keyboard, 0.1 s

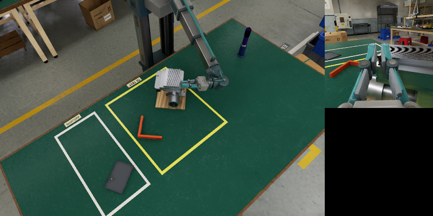R 66 1021 815, -94 -26 -22, -23 0 97, 7. Base. Camera 1185, -4 84 55, 100 5 0

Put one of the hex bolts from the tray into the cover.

> d2 r1 x7
